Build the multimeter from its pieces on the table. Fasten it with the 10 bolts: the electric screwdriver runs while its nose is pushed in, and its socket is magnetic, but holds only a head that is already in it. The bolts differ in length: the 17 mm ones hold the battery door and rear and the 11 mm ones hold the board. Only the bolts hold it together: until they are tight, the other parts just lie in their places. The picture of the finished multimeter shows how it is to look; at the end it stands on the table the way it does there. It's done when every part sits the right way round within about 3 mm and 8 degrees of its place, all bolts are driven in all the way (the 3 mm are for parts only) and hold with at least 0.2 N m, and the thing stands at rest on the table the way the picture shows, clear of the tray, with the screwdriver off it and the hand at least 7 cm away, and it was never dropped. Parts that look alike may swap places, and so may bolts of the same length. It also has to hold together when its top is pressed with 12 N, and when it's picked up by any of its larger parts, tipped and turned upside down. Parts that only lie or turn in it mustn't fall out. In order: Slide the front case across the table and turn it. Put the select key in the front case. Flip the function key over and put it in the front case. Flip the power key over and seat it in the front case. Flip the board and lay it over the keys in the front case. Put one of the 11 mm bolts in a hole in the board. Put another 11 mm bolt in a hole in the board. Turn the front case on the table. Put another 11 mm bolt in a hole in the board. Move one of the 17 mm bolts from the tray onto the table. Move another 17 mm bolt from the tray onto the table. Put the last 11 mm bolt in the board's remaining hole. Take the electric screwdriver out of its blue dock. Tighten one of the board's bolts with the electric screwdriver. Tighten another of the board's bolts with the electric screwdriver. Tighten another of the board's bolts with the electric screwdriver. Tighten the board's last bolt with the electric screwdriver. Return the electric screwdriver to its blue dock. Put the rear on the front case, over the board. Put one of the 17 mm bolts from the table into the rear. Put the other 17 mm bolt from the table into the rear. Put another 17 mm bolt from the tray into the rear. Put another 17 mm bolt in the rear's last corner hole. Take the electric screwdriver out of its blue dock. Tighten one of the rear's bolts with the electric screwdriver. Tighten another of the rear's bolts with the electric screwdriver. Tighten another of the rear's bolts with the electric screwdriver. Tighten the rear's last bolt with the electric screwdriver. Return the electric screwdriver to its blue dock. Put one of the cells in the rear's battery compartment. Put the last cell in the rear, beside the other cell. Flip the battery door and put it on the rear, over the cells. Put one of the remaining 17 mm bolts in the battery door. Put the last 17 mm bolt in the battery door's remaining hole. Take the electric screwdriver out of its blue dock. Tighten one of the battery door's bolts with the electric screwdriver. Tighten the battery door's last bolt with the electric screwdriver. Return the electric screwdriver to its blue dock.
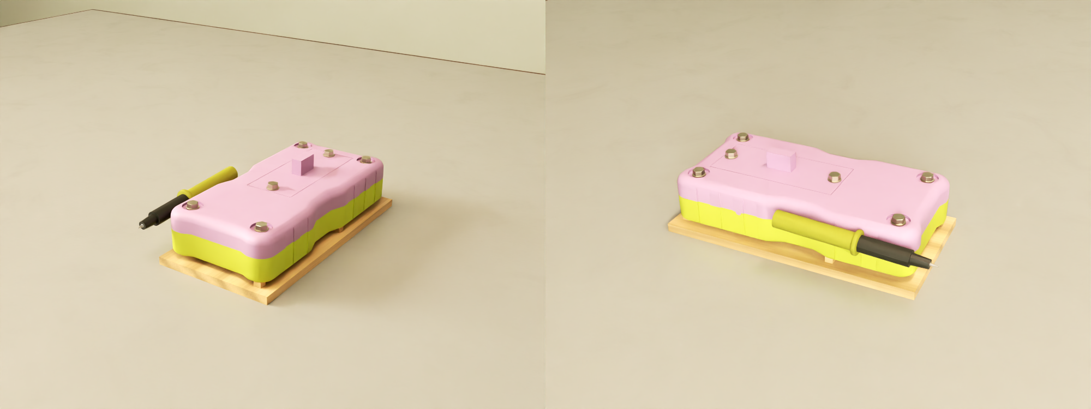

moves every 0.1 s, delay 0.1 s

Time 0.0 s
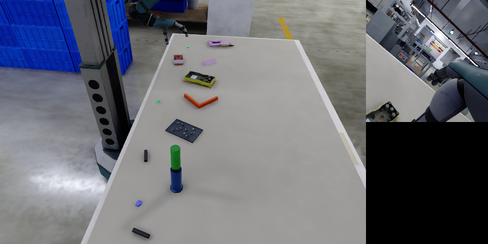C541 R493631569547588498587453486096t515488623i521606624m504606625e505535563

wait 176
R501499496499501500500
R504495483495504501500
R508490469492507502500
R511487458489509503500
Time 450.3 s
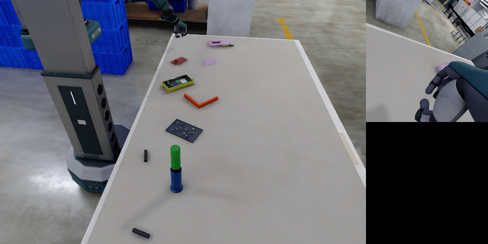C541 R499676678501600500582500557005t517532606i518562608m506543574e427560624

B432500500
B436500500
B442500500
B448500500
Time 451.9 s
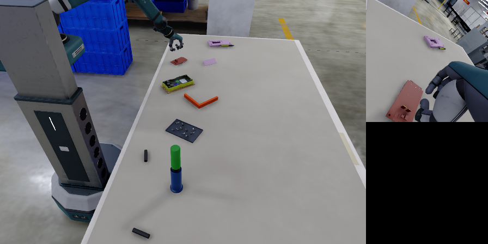C541 R491676626500600500582500558005t517532606i518562608m506543574e419560572

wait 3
R500502500
R500510498
R499518496
R499515497
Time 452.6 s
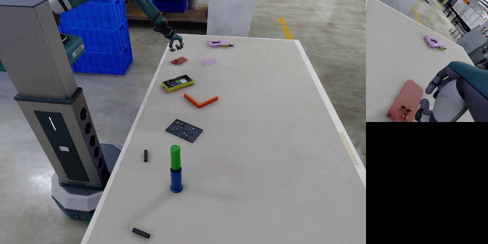C541 R491678626501600500582500558005t517532606i518562608m506543574e420561572

hold
hold
hold
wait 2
R500504500
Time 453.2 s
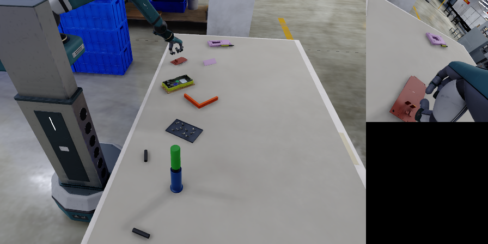C541 R491682625501600500582500557005t517532606i518562608m506543574e421563572

R499512502
R498521503
R496527504501501501500
R496526503
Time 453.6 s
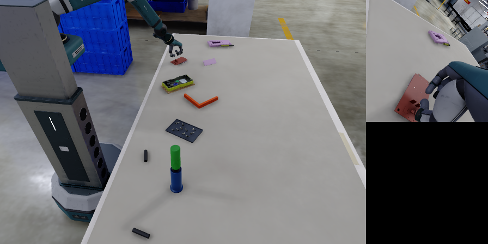C541 R491686626500600500582500558005t517532606i518562608m506543574e421567573

R498521501
R499513500
R500506500
hold
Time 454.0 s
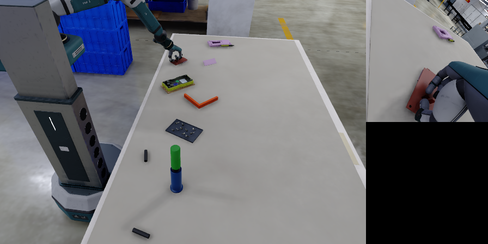C541 R490695627499600500582500557005t517532606i518562608m506543574e422574575

hold
Rt500505500i501495500
hold
Ri501495500
Ri500495500
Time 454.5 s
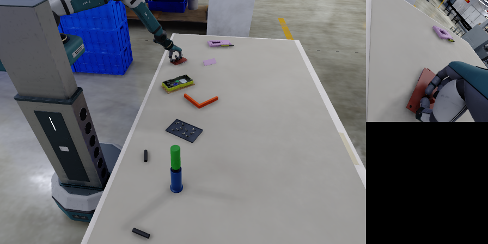C541 R490695627500600501582500557000t517536606i519558608m506543574e422575575

Ri500495500
Rt500501500i500495499
Rt500502500
Rt500504500
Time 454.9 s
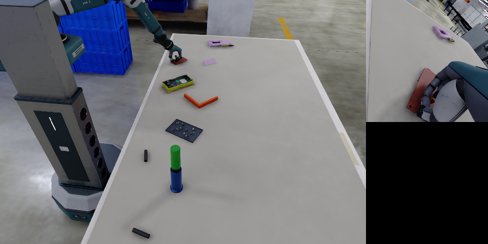C541 R490695627500600501582500557000t517538606i519552608m506543574e422575575

Rt500504500i500499500
Rt500501499i500497499
Rt501504496i501494496m500500497
Rt501508494i502491494
Rm500500497
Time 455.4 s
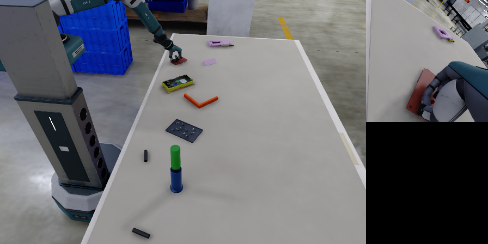C541 R490695627500600501582500557000t517539606i519551608m506543573e422574575

Rm500500497
Rt501508496m500500497
Rm500500497
R500493500m500500497
R500484500m500500497
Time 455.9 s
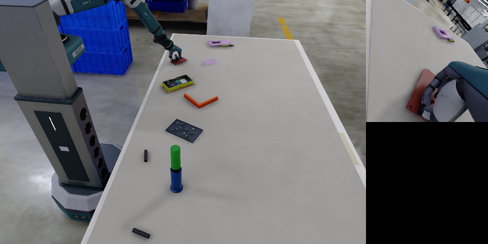C541 R490695627500600501582500557000t518540606i519551607m506543569e422574575

R500475500m500500497
R499472499m500500497
R500478500m500501498
R500490500i502491495
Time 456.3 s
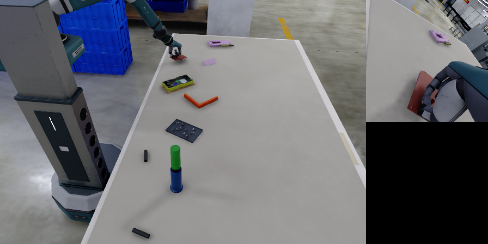C541 R490688627500600501582500557000t518540606i519551608m507543565e421567574

Rm500501499
Rm500501499
hold
Ri502492494
hold
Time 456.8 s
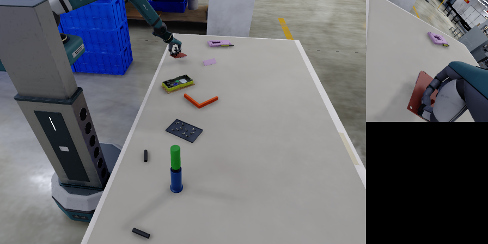C541 R490684627500600501582500557000t517540606i519551608m507545563e420565573

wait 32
R500500498
R504499488501502498500
R509498474503505497500
R513497462504508496500
R515496454505510495500
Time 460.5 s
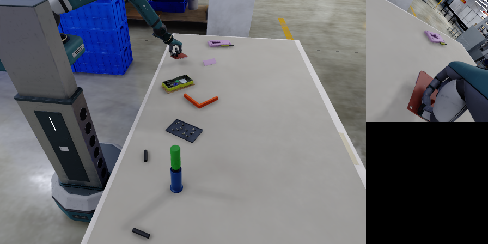C541 R491684624501600502583498555000t517540606i519551608m507545563e421564571

R515496454505510494500t502508496
R514496458504509495500
R509498472502505497500
hold
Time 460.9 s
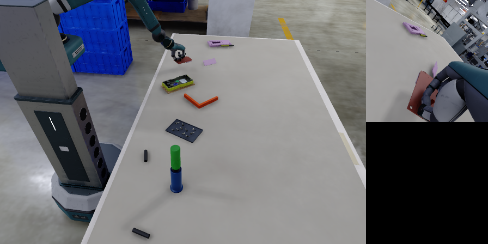C541 R497682604510599508590488542000t518540606i519551608m507545562e425560563

hold
R500500499500500500500
R500500499
B496500500
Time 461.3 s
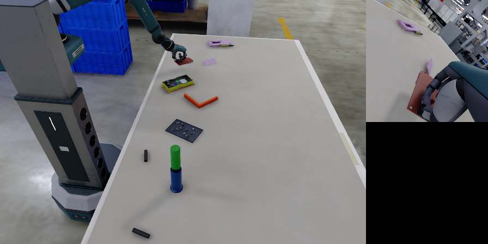C541 R498682601511599508591486540000t518540606i519551608m507545562e425559561

B486500500
B471500499
R500498497 B456500499
B446500499
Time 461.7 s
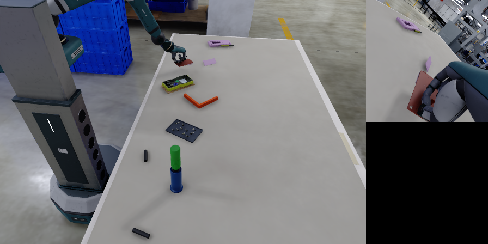C541 R497682596511599508591487540000t518540606i519551608m507545562e425559556

R500499499 B440500499
B440500499
B445500499
B455500499
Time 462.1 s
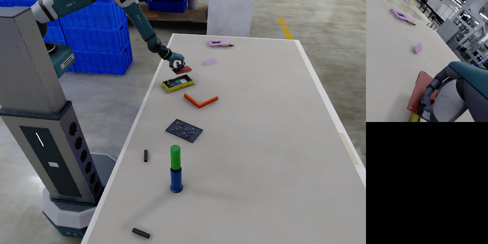C541 R494682571511599508591486540000t518540606i519551608m507545563e421559532

B467500499
R500501502 B483500500
hold
hold
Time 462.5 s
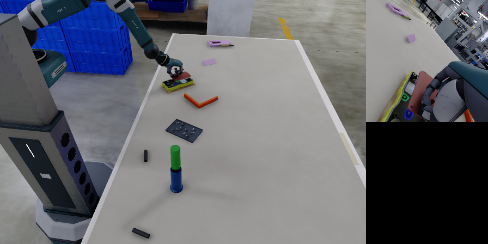C541 R492682557511599509591486539000t518540606i519551608m507545563e419559518

hold
hold
hold
hold
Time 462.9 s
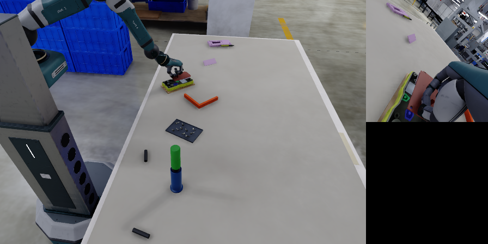C541 R492682557511599508591486540000t518540606i519551608m507545562e419559518

hold
hold
hold
hold
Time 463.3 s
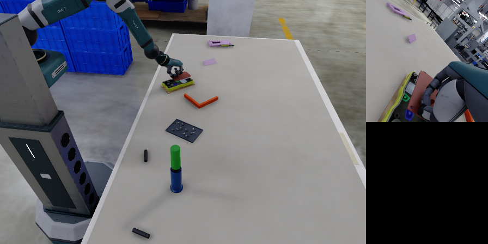C541 R492682558511599508591486540000t518540606i519551608m507545563e419559518

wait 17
Ri502491493
hold
hold
hold
hold
hold
hold
hold
R499503500
R497508500
R497511501
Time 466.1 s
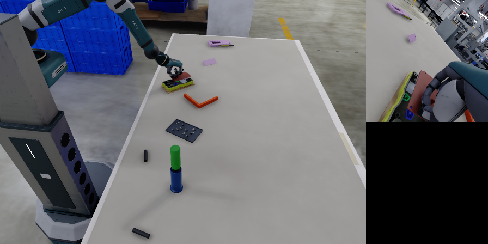C541 R492683557511599508591486540000t518540606i519551608m507545563e419560518

R497512501501500500500
R498508501
hold
hold
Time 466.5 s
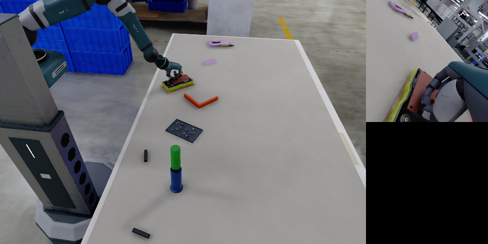C541 R491687558511599509591486539000t518540606i519551608m507545563e420563519

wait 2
R500501500
R500502500
R500503500
R500503501
R499502501
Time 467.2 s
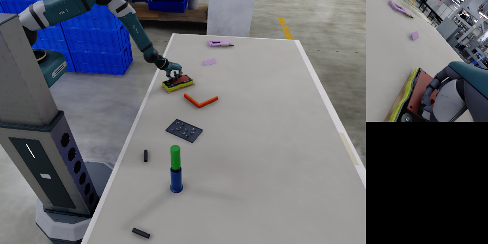C541 R491688558511599509591486539000t518540606i519551608m507545563e420564519

R499501500
R500501498
R501501498
R502501499
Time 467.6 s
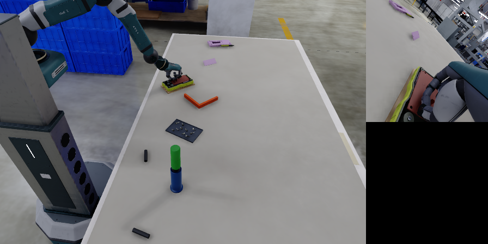C541 R491689558511599509591486539000t518540606i519551608m507545563e421564519

hold
R500501501
R499501502
R498501502
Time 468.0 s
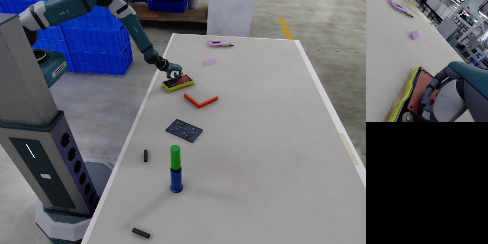C541 R491689558511599509591486539000t518540606i519551608m507545563e421565519

R498501500
R499501498
R501501498
hold
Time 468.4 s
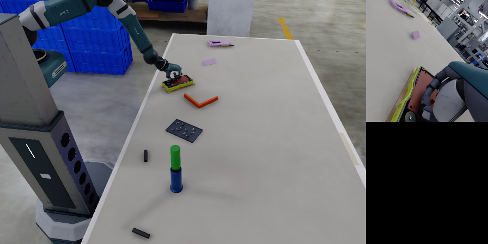C541 R491689558511599509591486539000t518540606i519551608m507545563e421565519

hold
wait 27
R500500501
R500501501
R501502500
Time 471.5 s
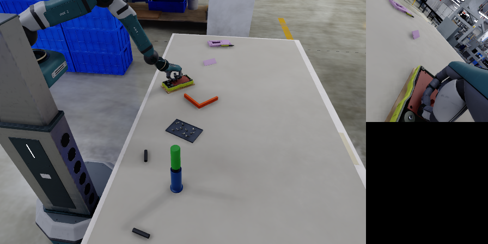C541 R491690558511599509591486539000t518540606i519551608m507545563e421565519

R501503500
R501503500
R501502501
R501501501500500501500
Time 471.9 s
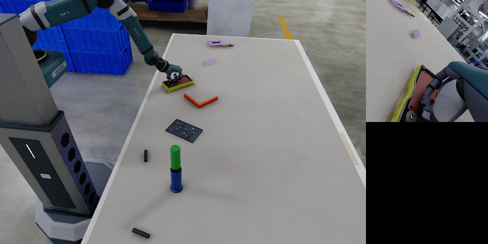C541 R491691558511599509591486539000t518540606i519551608m507545563e421566519

R500500500498500504500
R500500500496500508500
R501500500495500511500
R501500501494500512500t501505498i501494496
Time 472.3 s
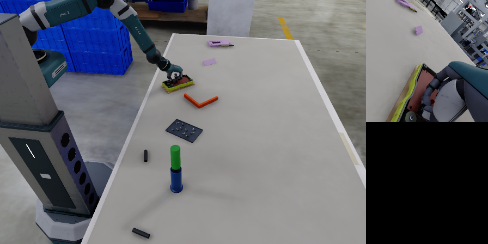C541 R491691558504600505592495540000t518540606i520551608m507545563e421567519

R500500500496500508500t500502499i500498499
Rt500499500i500501501
Rt500496500i500504501
Rt500496500
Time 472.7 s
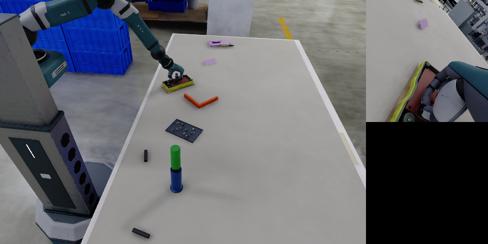C541 R491691558494600501592505540000t518539606i519550608m507545563e421567519

Rt500499500i500505500m500499502
Ri499504500m500499506
Ri499502500m500498507
Rt500499500i499503500m500499507
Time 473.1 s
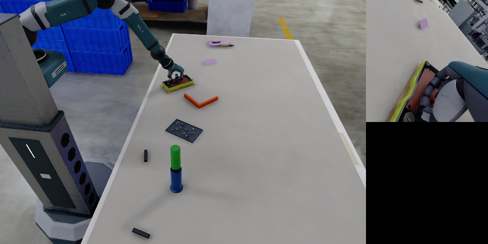C541 R491692558494600501592505540000t518537606i519556608m507544567e421567519

Rm500500502
Rm500500502
Rt500499500m500500502
R500497500
R500488499m500500502
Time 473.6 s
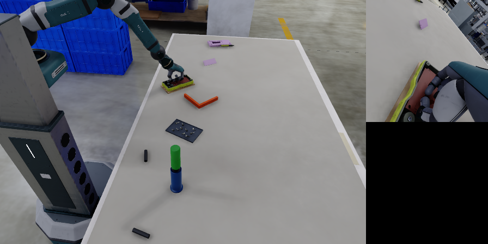C541 R491692558494600501592505540000t518536606i518559608m507543572e421567519

R501478498
R502473497m499501502
R502475497
R501485498
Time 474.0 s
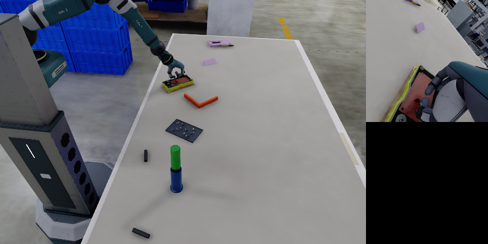C541 R491684557495600501592504539001t518535606i518559608m506543574e420561518

R500495499
R500500500500500500500
R500500500
hold
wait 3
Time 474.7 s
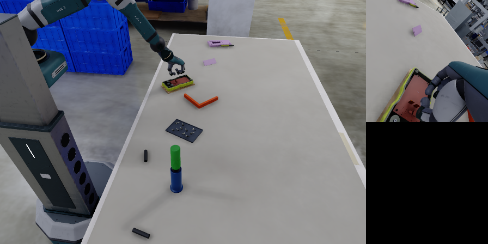C541 R492680557495600501592505539001t518535606i518559608m506544574e419558518

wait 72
R500496500
R500489500
R500483500
R500482500
R500486500
